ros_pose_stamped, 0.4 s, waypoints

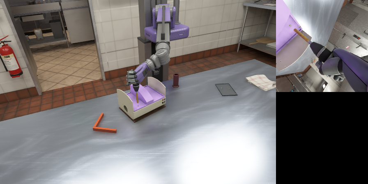R 689 -555 248, -52 -83 -21, 85 -47 -25, 0, tips 36 66 101, 19 31 76, 6 29 74, -8 26 68, -19 29 65. Base. Camera 1529 -763 711, -80 26 -53, 35 93 -6
pose: {position: {x: 0.6893, y: -0.5550, z: 0.2475}, orientation: {x: 0.626, y: 0.462, z: -0.585, w: 0.230}}
gripper: {position: 0.0000}
thumb: {thumb_x: 0.0362, thumb_y: 0.0655, thumb_z: 0.1013}
index: {index_x: 0.0190, index_y: 0.0309, index_z: 0.0756}
middle: {middle_x: 0.0057, middle_y: 0.0289, middle_z: 0.0740}
ring: {ring_x: -0.0082, ring_y: 0.0261, ring_z: 0.0684}
little: {little_x: -0.0189, little_y: 0.0288, little_z: 0.0645}
base: {forward: 0.0000, left: 0.0000, turn_left: 0.000}

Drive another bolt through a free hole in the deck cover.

pose: {position: {x: 0.6895, y: -0.5549, z: 0.2545}, orientation: {x: 0.627, y: 0.462, z: -0.584, w: 0.229}}
thumb: {thumb_x: 0.0335, thumb_y: 0.0724, thumb_z: 0.0979}
index: {index_x: 0.0192, index_y: 0.0298, index_z: 0.0536}
middle: {middle_x: 0.0057, middle_y: 0.0289, middle_z: 0.0711}
ring: {ring_x: -0.0085, ring_y: 0.0281, ring_z: 0.0535}
little: {little_x: -0.0154, little_y: 0.0298, little_z: 0.0626}
